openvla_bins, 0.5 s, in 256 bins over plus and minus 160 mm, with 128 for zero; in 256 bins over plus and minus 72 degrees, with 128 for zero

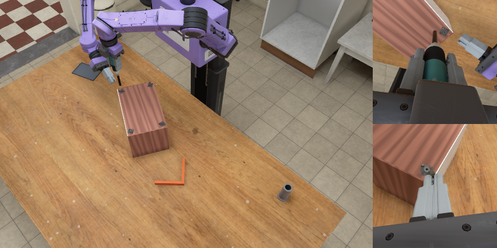R -353 -207 1560, 52 85 0, -65 40 -65, 2. L -300 -248 1382, 0 59 81, -79 -50 36, 31. Base. Camera 2122, 0 -59 -81

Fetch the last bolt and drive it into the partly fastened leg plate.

149 145 106 134 149 125 1 128 128 128 128 128 128 0 128 128 128
